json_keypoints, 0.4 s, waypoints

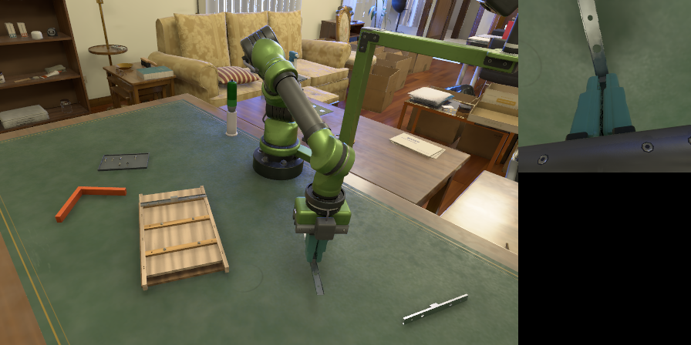R 302 380 853, 0 0 -100, -75 66 0, 7. Camera 721 629 1331, -60 -60 -53, -73 69 5
{"arm": {"points": [302.6, 380.2, 973.3, 312.3, 371.3, 853.3, 292.2, 388.8, 853.3]}}

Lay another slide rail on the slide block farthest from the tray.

{"arm": {"points": [344.5, 326.8, 983.9, 353.7, 323.8, 863.9, 334.5, 329.3, 863.9]}}
